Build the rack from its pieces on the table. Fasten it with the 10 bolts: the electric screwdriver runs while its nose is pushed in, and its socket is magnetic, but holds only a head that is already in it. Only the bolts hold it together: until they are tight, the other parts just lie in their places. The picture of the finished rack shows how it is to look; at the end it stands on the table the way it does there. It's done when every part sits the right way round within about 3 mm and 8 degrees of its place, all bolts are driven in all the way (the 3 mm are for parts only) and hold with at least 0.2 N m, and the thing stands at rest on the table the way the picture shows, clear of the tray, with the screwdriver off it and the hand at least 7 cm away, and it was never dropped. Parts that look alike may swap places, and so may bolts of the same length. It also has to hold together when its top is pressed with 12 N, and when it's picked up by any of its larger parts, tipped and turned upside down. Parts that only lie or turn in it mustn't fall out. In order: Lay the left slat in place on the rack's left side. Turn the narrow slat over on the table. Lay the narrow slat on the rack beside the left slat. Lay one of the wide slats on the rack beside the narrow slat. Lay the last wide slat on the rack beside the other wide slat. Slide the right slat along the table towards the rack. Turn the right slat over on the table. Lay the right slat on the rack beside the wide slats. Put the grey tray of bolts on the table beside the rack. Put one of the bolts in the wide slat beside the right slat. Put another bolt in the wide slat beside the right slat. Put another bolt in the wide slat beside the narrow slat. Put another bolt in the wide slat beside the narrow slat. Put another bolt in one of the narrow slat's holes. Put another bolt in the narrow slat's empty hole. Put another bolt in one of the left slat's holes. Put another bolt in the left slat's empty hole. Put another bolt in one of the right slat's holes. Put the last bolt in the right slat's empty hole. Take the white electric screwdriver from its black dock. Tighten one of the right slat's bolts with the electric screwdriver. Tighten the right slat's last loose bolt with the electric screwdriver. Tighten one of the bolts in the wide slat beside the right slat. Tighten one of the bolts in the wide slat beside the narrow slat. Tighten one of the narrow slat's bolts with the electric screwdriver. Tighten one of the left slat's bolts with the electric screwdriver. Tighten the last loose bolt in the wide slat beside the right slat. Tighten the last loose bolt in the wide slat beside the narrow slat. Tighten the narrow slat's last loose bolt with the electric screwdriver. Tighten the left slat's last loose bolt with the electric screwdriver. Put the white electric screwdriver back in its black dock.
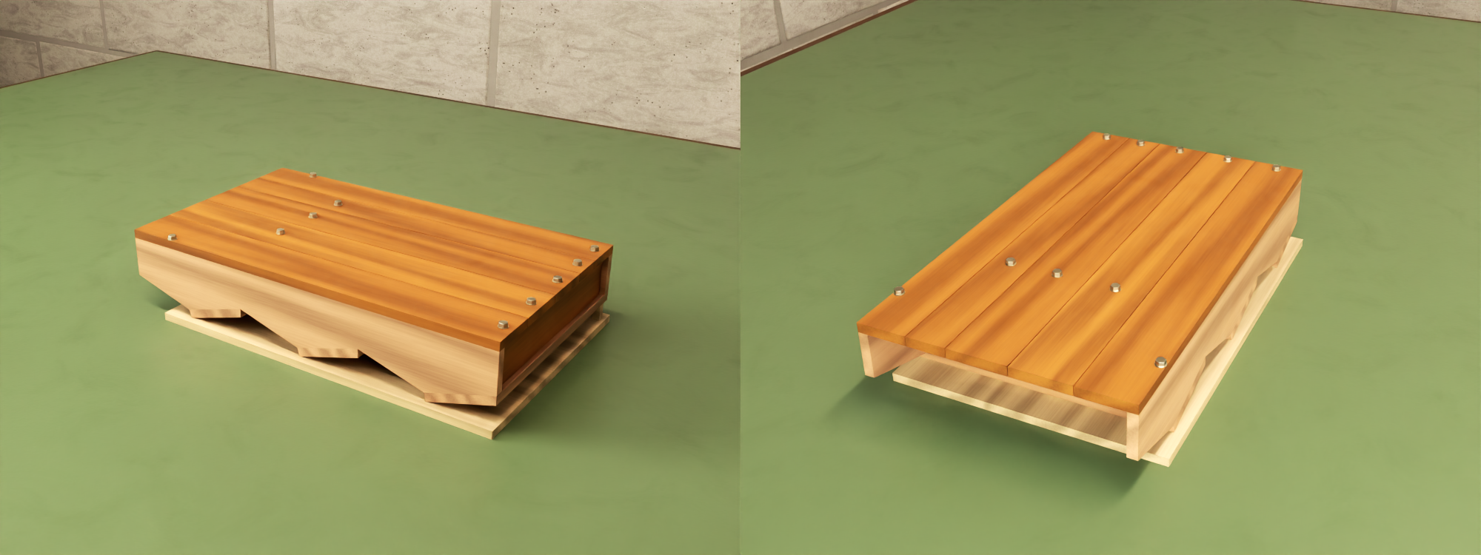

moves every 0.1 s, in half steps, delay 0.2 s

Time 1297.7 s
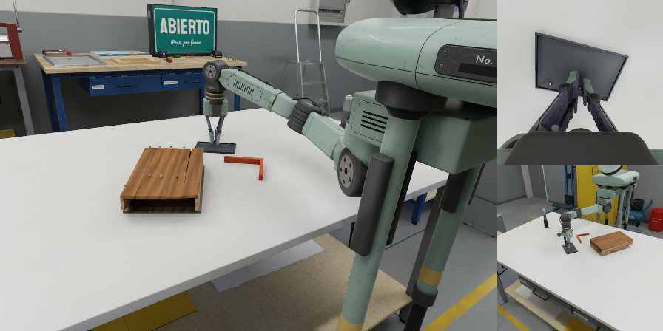C523 R472600547499600501401499483006e549564506

R479470400498524498500e520442496
R481474400498526500500e513452493
R481472396498526500500e507450491
R481470394498526498500
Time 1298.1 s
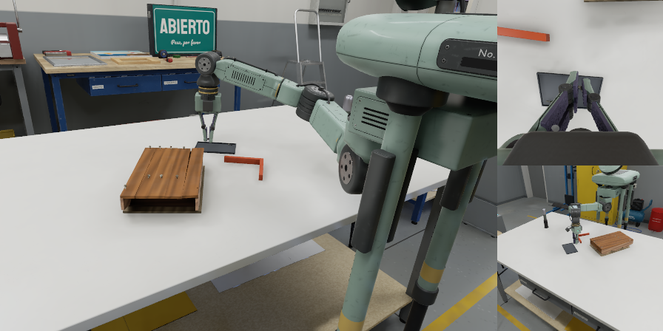C523 R469595530500600501400500497006e553553505

R481472396498526498500e489468491
R479474400498526500500
R478474402498524500500
R478482402498524498500e473480488
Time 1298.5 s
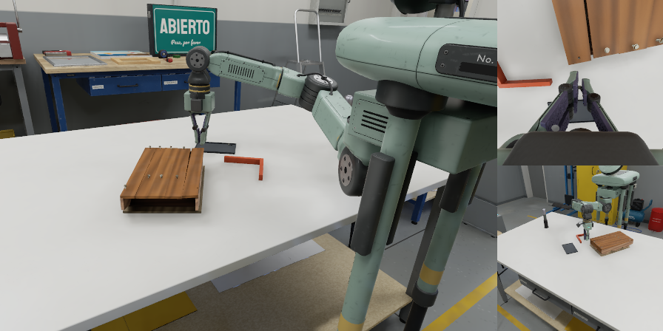C523 R465589509501600501401501516006e552545503

R483502424498520498500
R488520453498514500500
R494526477
R499522492
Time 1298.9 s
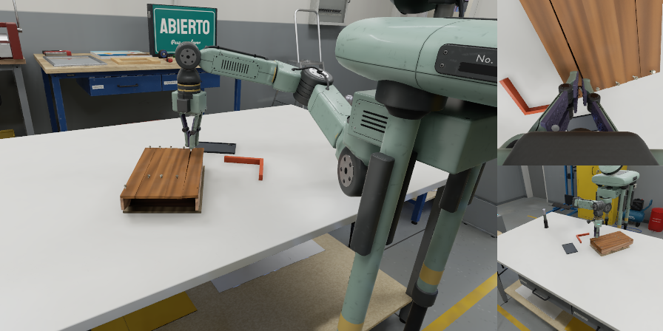C523 R461587491502600500405502531006e547543501

R500512498
hold
hold
hold
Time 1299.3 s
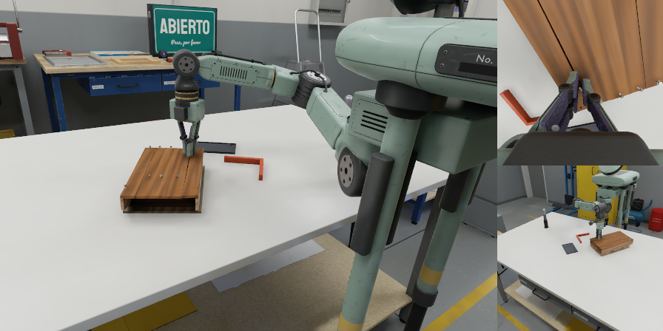C523 R460591489502600499406502533006e547545502

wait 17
R500500500500500500514
R500500500500500500505
hold
hold
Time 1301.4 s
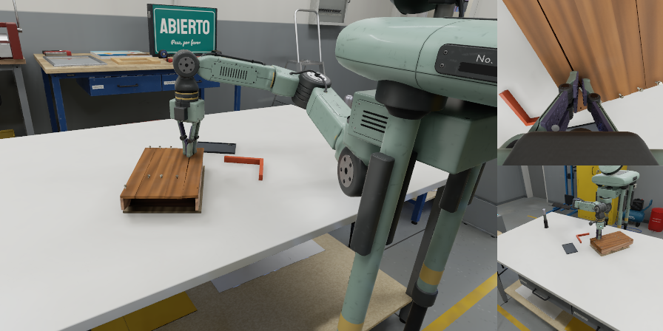C523 R460590489502600499406502533012e547545502

R500500502
R499500506
R499500508
hold
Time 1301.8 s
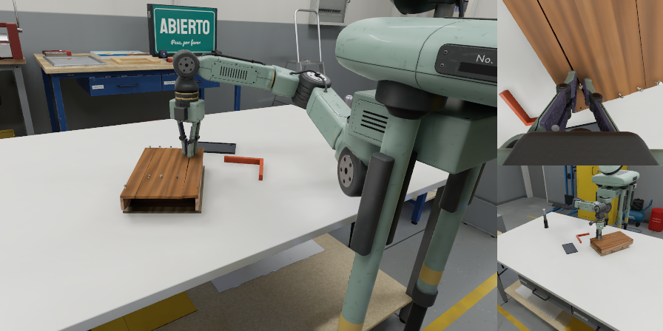C523 R460590490502600499406502533011e547545502

R500500502
hold
hold
Re485560511
hold
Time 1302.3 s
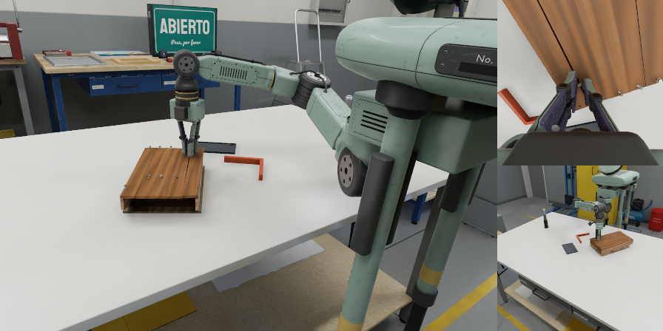C523 R460590491502600499406502533011e547545502

hold
hold
hold
hold
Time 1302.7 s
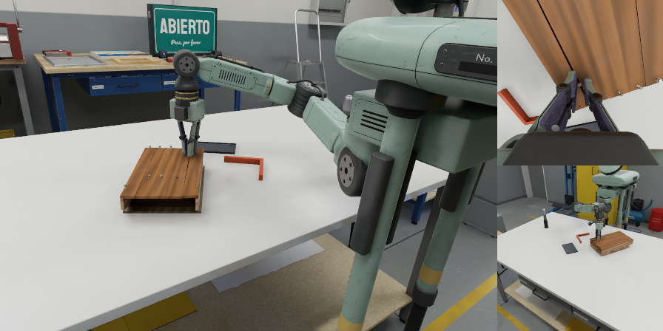C523 R460590491502600499406502533011e546553503

hold
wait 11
R500500500500496500500
R500496500500486500500e504478496
R502494498500478500500e509462493
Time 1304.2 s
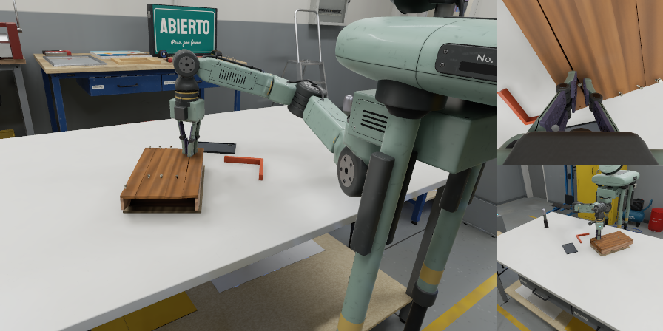C523 R460590491502600499405502532011e545553503

R502494498500472500500e509462493
R502498498500470500500e506474495
R502500500500468500500
R502502498498470500500
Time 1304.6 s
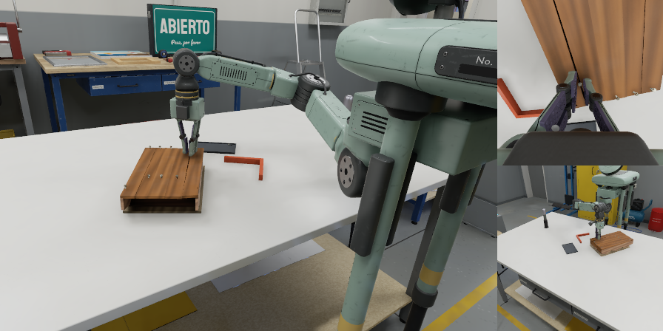C523 R461590490502600500401502514011e547546502

R502502498498470500500
R502500500500478500500
R500498500500488500500e500494500
R500500500
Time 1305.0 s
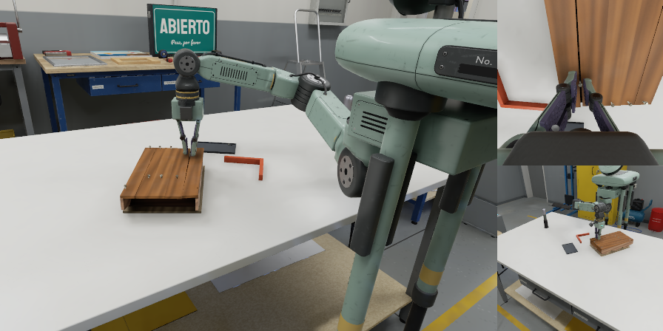C523 R461590490502600500400502493011e547547503

hold
hold
hold
hold
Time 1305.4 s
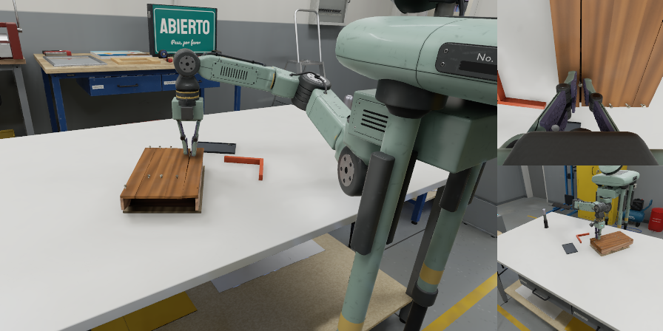C523 R461590490502600499400502492011e547546503

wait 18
R500502500
R500506500
R500506500
R500506500
R500506500
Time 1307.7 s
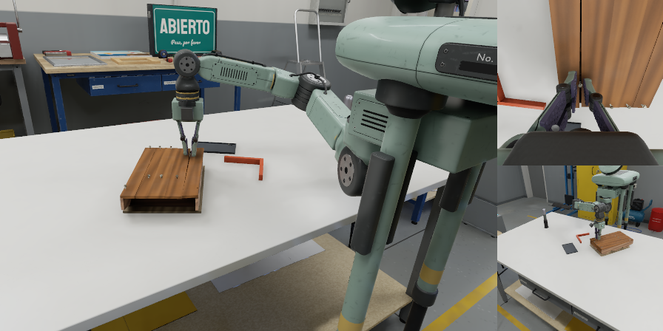C523 R461591490502600500400502492011e547547503

hold
hold
hold
hold
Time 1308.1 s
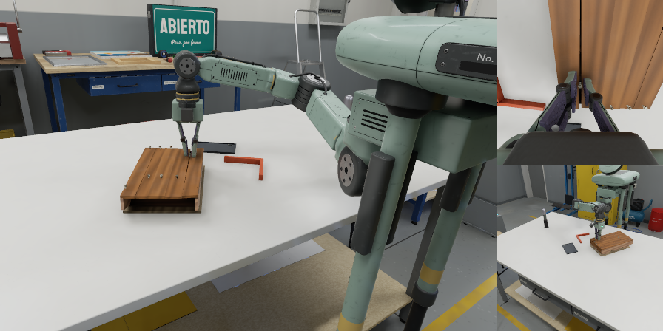C523 R461591490502600500400502492011e547547503

hold
Re483566509
hold
hold
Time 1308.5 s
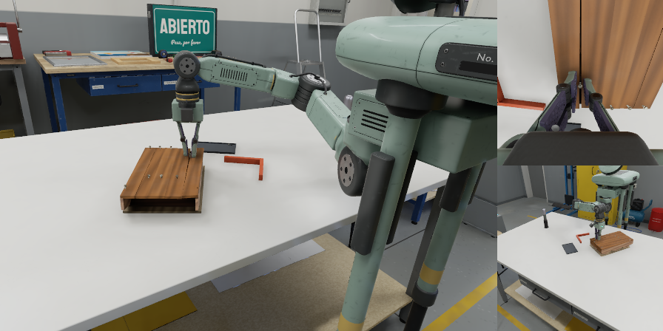C523 R461591490502600500400502492011e546551503

hold
hold
hold
hold
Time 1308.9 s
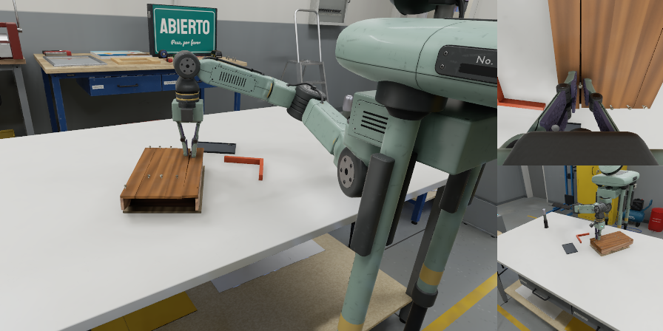C523 R461591490502600500400502492011e545555504

hold
hold
hold
hold
hold
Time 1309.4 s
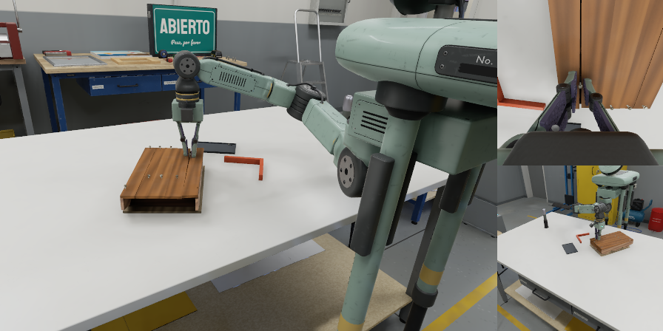C523 R461591490502600500400502492011e545555504

hold
hold
R500504500500500500496
hold
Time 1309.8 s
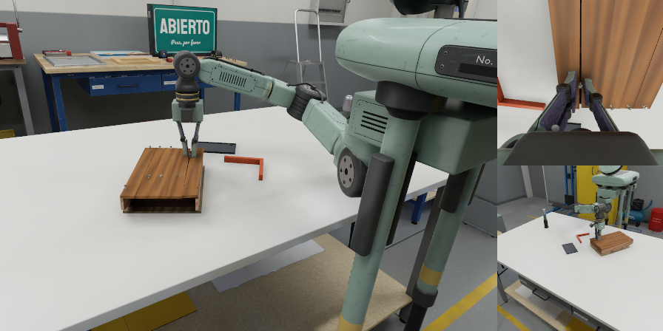C523 R461591490502600500400502492011e545555504

hold
R500502500
hold
hold
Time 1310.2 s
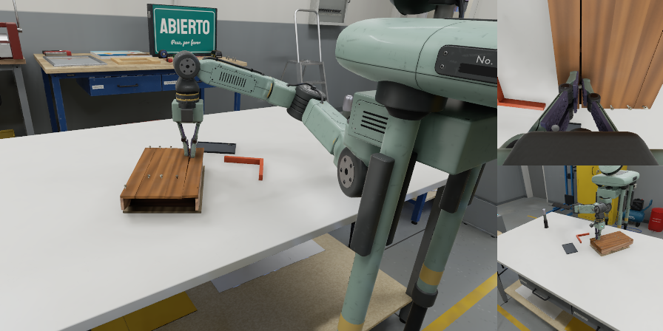C523 R461591490502600500400502492006e545555504

hold
hold
R500500500
R500498500
R500492500
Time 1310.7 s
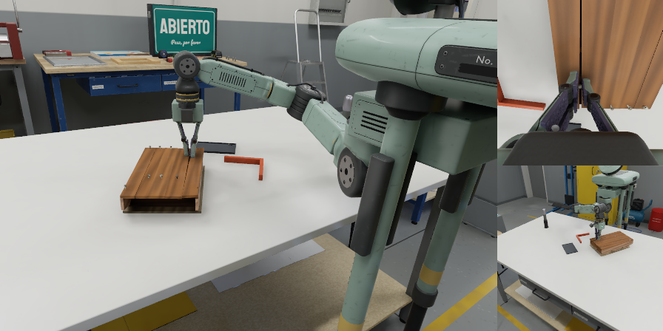C523 R461591490502600500400502492006e545555504

R500488500
R500484500
R500482500
R500484500
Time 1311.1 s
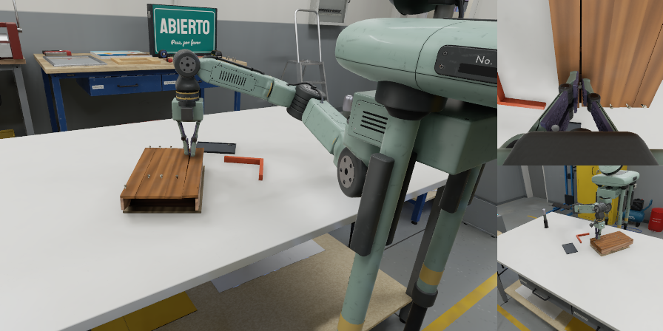C523 R461590490502600500400502492006e545554504

hold
hold
hold
hold
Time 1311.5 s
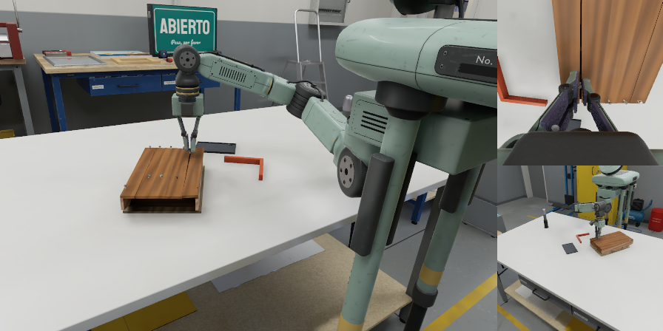C523 R461587490502600500400502492006e545553503

Re470576501
hold
hold
hold
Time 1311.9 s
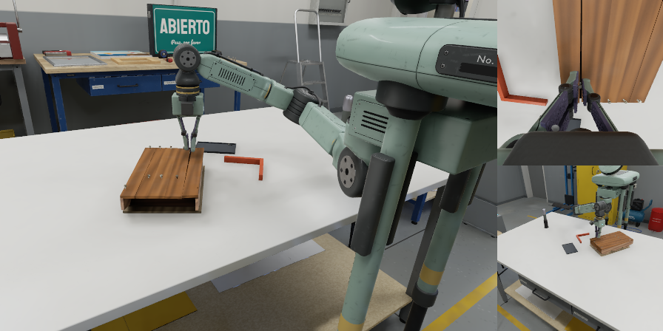C523 R461587490502600499400502492006e541563503

hold
hold
hold
hold
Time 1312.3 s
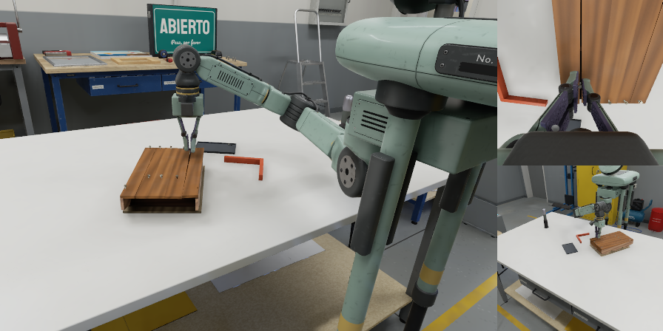C523 R461587490502600500400502492006e541563503

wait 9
R502494502e504488500
R503482506e510468499
R508478521e522450500
R514482541500500502500e538444503
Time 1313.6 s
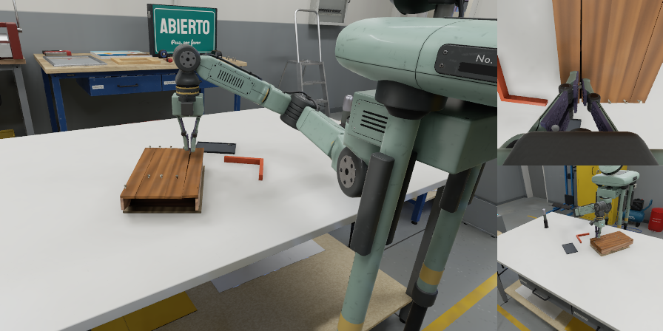C523 R461586491502600500400502492006e542560503

R520490552e546448504
R518506546500500504500e542464502
R511514531e530476501
R505514514e518484500
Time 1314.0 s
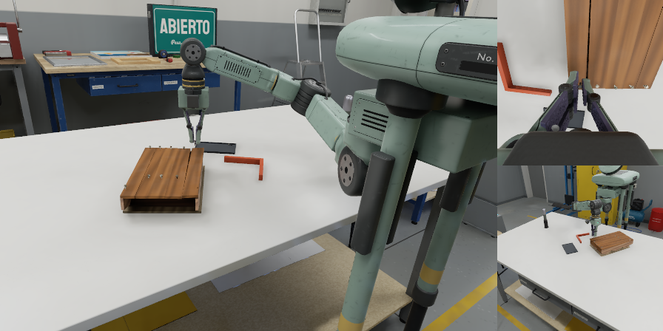C523 R465584500501600500400501492006e550550504

R502510504
R500508500
hold
hold
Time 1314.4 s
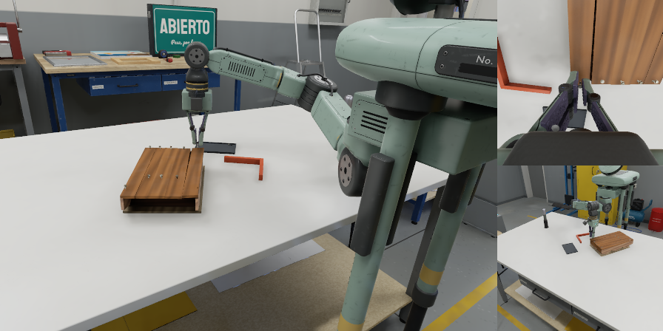C523 R465586502500600500400500492006e552548504

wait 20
R502502502502500498500
R502504504502500496500
hold
hold
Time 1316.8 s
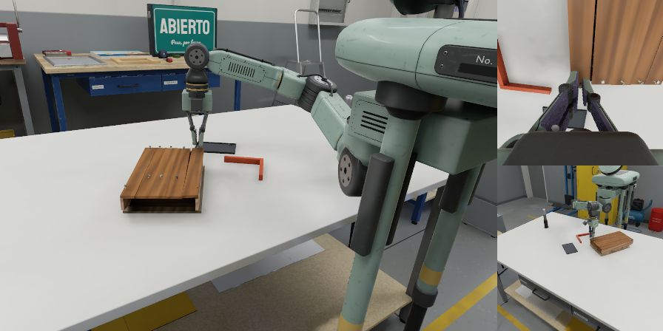C523 R465587502501600501400501492006e552548504

hold
R500502500
hold
R500504500
hold
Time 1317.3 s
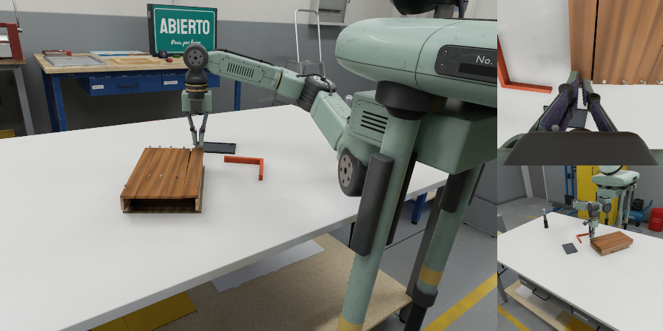C523 R465587502502600501400502492006e552548504

R500504500
hold
R500500500
hold
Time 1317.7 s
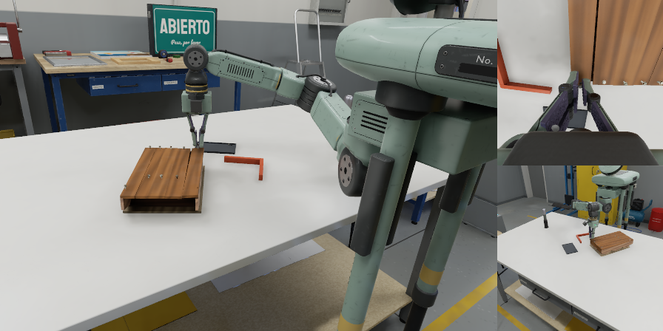C523 R465588502502600501400502492006e552548504

hold
hold
hold
hold
hold
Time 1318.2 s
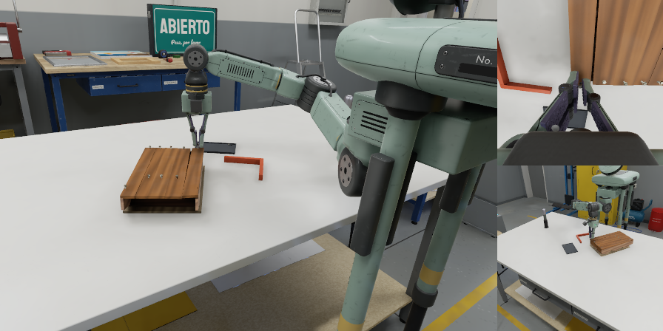C523 R465588502502600501400502492006e552548504

hold
hold
hold
hold
hold
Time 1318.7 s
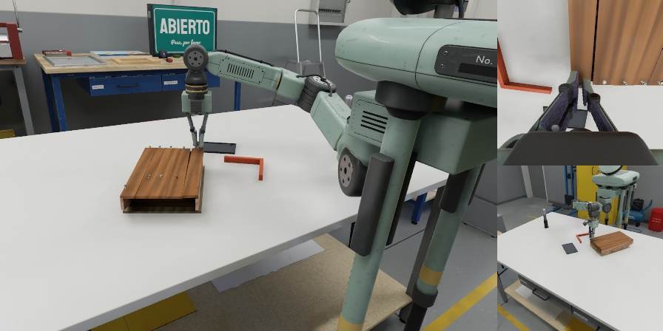C523 R465588502502600501400502492006e552548504

hold
hold
hold
hold
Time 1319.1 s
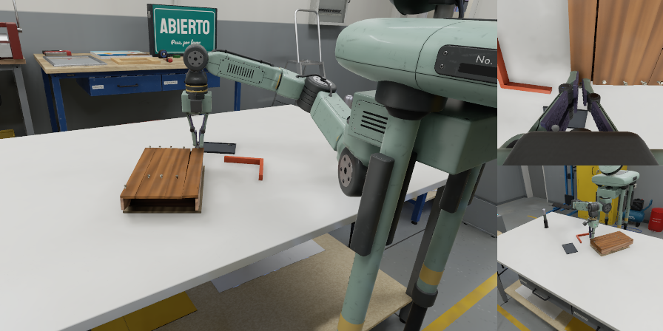C523 R465588502502600501400502492006e552548504

hold
hold
hold
hold
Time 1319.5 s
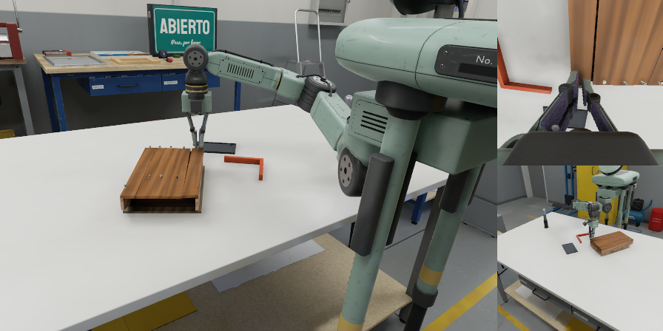C523 R465588502502600501400502492006e552548504

R500498500
R500496500
R500494500
R500494500
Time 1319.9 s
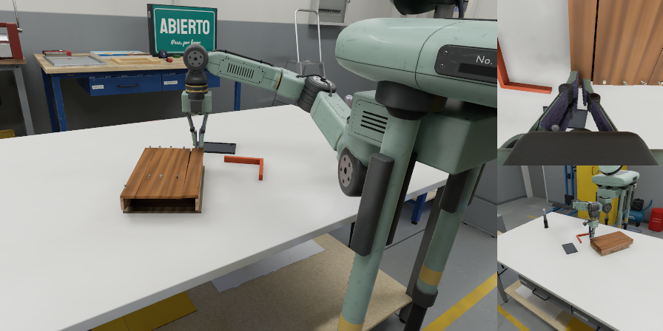C523 R465587502502600501400502492006e552548504

hold
hold
hold
hold
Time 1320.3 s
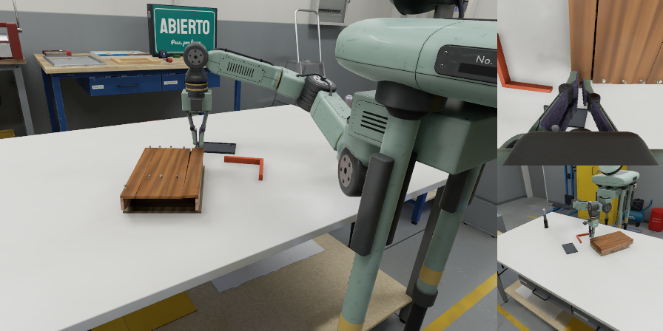C523 R465586502502600501400502492006e552548504

Re487540507
hold
hold
hold
hold
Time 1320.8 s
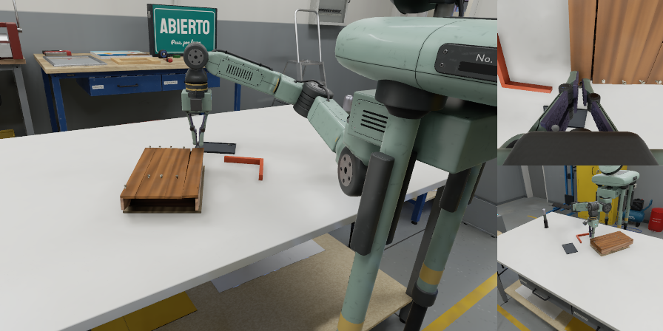C523 R465586502502600501400502492006e550553505

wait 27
R498502500
R498504500
R498504500
R500504500
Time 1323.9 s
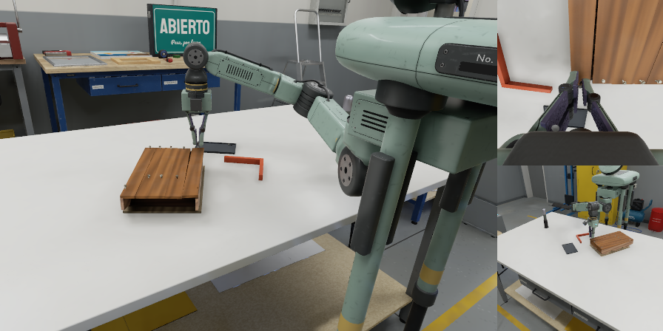C523 R465587502502600501400502492006e550553505

hold
R500502500
R500502500
R500504500
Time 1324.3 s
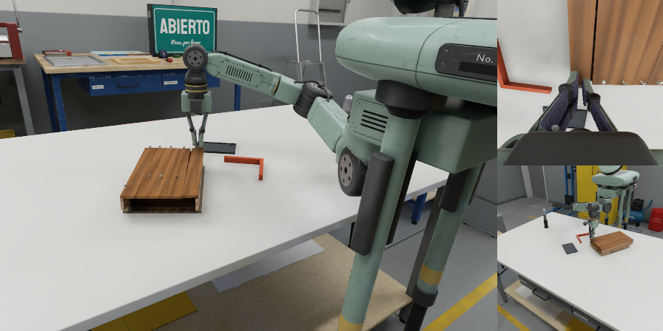C523 R465587502502600501400502492006e550553505

hold
R500502500
R500502500
R500504500
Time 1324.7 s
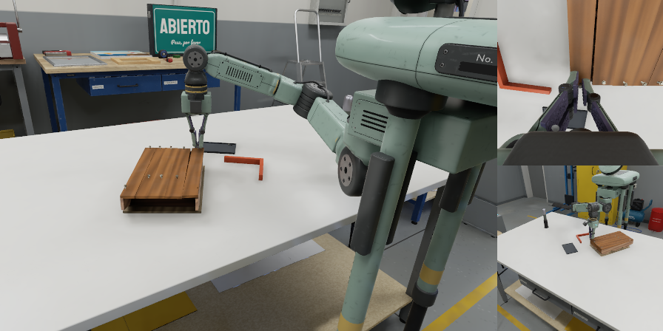C523 R465588502502600501400502492006e550554505

R500504498
hold
hold
R500502500
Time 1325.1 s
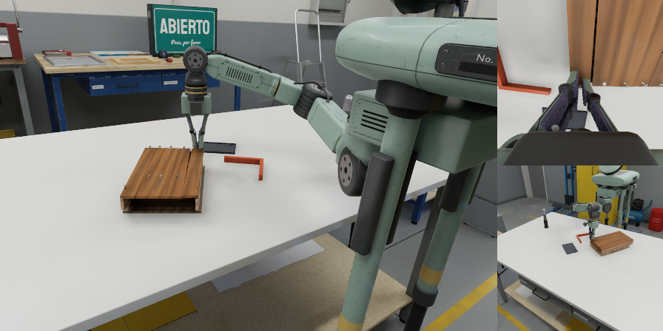C523 R465589502502600501400502492006e550554505

R500504500
R500504500
hold
hold
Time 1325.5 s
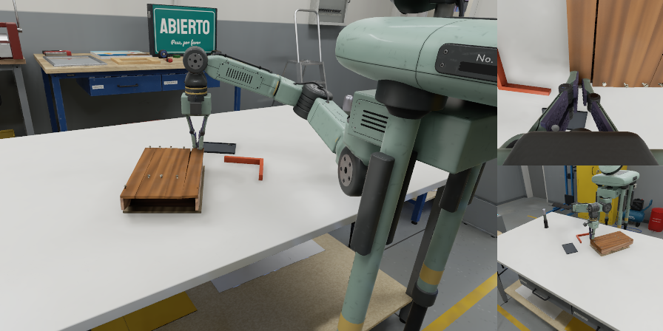C523 R465589502502600501400502492006e550555505

hold
Re470582501
hold
hold
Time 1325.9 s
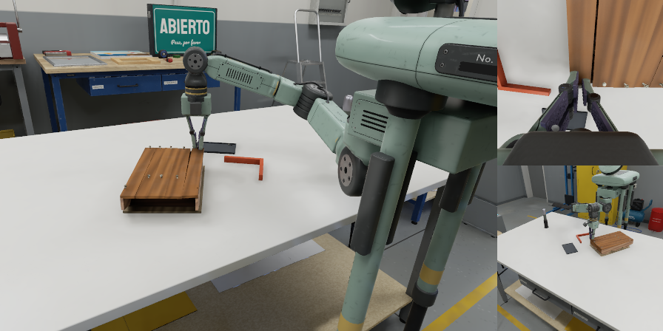C523 R465589502502600501400502492006e548560505

hold
hold
hold
hold
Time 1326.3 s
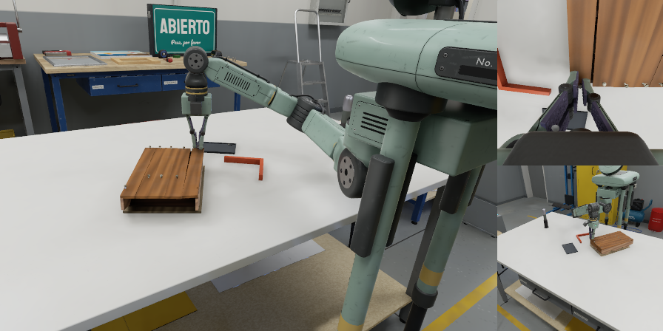C523 R465589502502600501400502492006e547565505

hold
hold
hold
hold
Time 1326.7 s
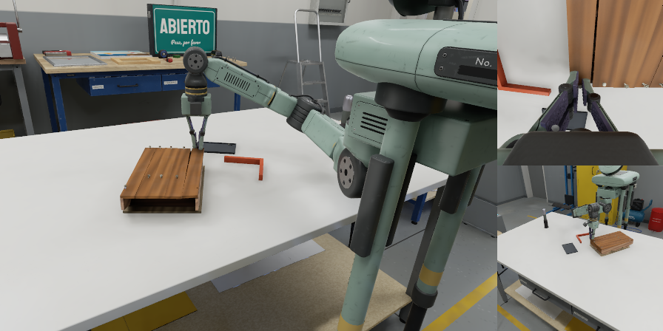C523 R465589502502600501400502492006e546565505

hold
hold
hold
hold
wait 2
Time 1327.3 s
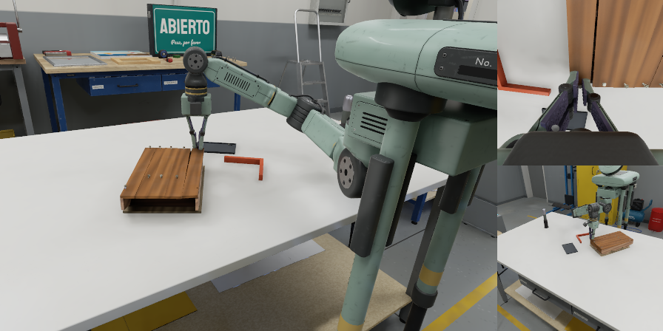C523 R465589502502600501400502492006e546565505

hold
hold
hold
hold
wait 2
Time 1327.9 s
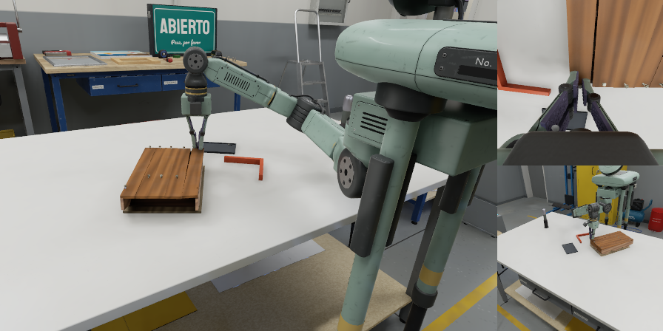C523 R465589502502600501400502492006e546565505

hold
hold
hold
hold
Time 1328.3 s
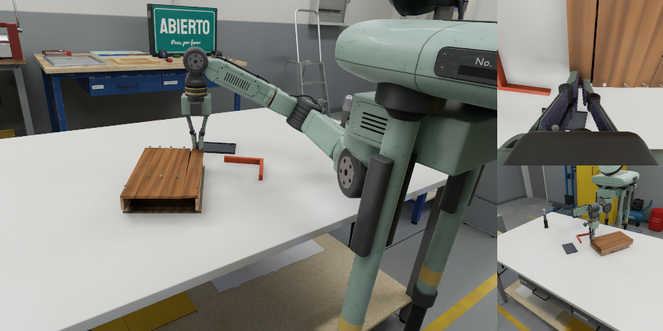C523 R465589502502600501400502492006e546565505

hold
hold
hold
hold
hold
